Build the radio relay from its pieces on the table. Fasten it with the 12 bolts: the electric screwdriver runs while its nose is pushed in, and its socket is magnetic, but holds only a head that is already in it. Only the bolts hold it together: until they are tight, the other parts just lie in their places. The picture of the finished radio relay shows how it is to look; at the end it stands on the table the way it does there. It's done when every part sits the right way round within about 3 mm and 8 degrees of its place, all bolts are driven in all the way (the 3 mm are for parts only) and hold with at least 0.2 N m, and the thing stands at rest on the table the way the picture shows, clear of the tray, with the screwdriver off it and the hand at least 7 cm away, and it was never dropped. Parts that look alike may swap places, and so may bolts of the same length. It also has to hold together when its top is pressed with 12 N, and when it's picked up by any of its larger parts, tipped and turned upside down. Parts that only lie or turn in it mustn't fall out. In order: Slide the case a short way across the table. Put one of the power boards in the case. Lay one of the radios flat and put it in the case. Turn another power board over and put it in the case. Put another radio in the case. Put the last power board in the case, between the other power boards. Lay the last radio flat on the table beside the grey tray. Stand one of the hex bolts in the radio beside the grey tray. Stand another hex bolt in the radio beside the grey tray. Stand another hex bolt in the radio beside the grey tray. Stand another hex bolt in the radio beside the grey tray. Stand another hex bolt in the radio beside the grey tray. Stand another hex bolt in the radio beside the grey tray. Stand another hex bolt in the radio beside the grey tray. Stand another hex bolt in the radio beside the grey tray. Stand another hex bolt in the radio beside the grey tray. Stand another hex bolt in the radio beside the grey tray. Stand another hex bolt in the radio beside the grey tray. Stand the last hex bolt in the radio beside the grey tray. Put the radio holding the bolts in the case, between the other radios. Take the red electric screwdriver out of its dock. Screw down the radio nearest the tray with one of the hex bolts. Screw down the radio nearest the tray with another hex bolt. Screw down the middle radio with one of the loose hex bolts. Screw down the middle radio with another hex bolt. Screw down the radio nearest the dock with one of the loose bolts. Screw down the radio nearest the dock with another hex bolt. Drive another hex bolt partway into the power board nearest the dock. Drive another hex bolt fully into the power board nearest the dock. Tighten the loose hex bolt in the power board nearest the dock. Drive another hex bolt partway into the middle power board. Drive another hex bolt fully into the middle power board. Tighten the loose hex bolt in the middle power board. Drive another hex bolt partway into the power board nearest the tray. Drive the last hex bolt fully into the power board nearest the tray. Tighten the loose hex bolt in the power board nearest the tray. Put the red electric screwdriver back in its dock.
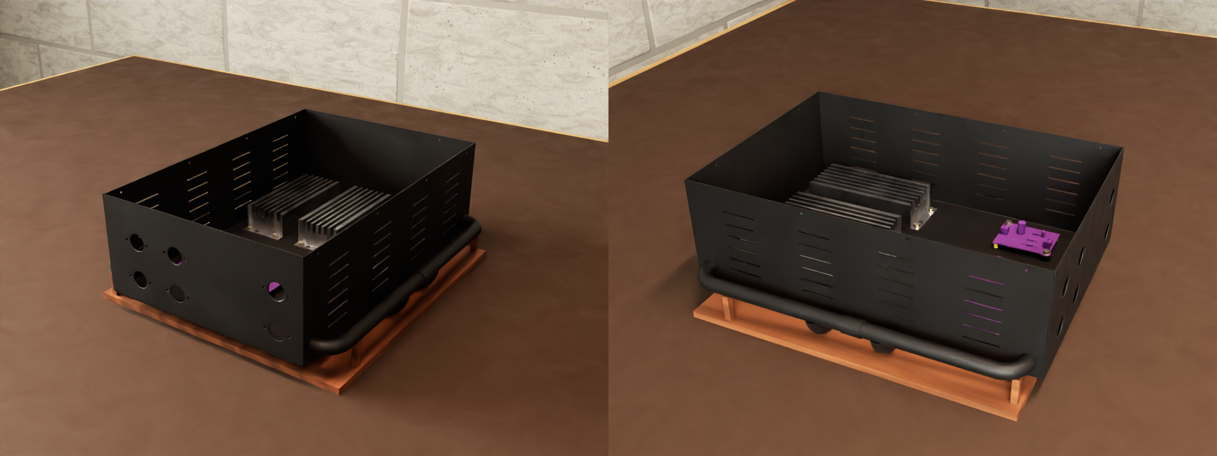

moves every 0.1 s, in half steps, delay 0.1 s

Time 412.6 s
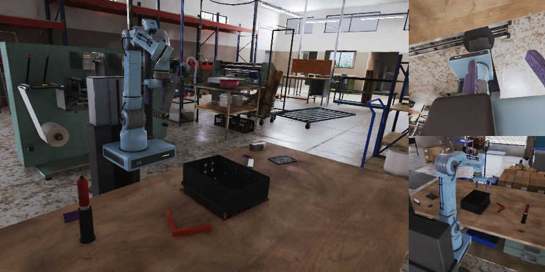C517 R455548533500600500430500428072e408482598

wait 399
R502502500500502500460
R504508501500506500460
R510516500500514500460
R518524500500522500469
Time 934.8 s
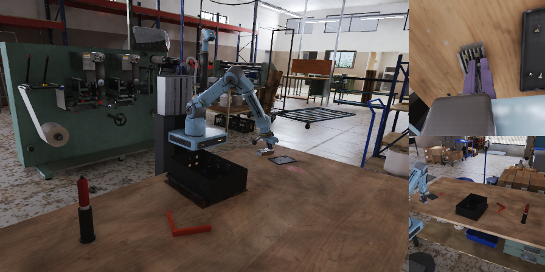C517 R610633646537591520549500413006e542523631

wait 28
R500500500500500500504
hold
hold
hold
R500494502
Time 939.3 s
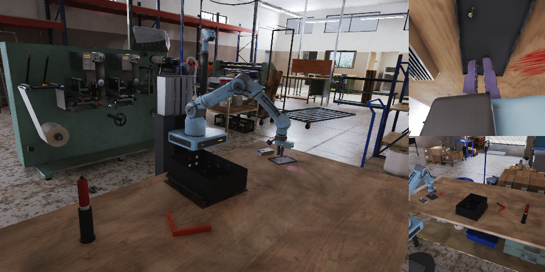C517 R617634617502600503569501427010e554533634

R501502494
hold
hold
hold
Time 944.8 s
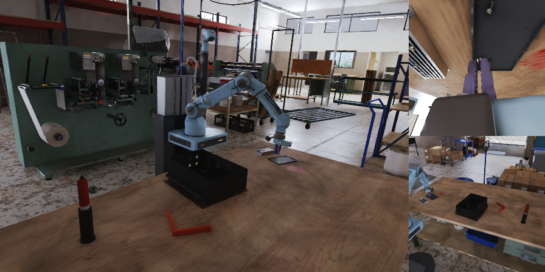C517 R613634625488599490566501425006e561529646

R472488570480508527500
R476490560483506523500
R482498541489504516500
R490510520495502507500
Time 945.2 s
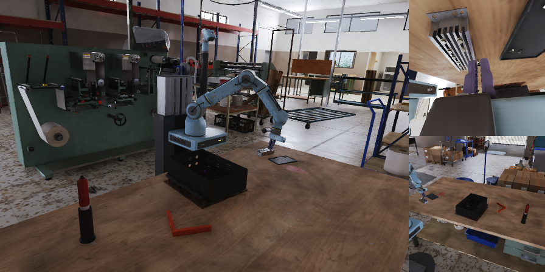C517 R606631640470592477561500421006e567525663

R497516505
R498512502
R500506502
hold
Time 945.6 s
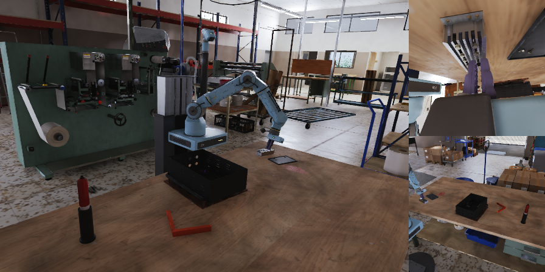C517 R605634643466591475561500420006e568527666

hold
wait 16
R498500500500500502500
R498498500
hold
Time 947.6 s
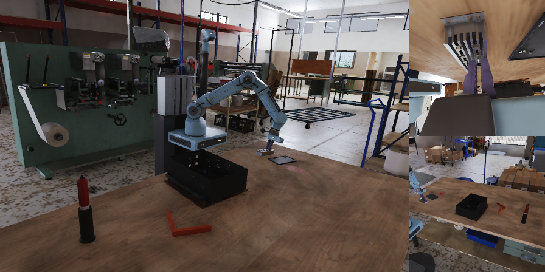C517 R605634643466590475561501420006e569527666

R500500500498500500500
hold
hold
hold
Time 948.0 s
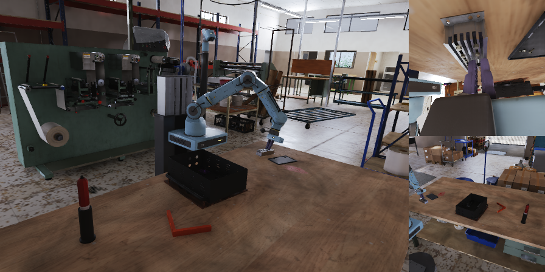C517 R605634643466590474561500420006e569527666

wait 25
R500500500500500500515
R500500500500500500504
R500496500
R498488502
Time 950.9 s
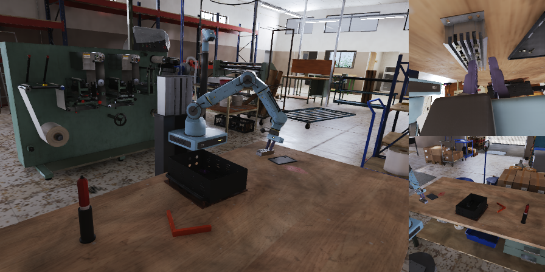C517 R605634643466590474561500420013e569527666

R498482500502504498500
R503486484505512493500
R507496465509518487500
R509504453512524482500
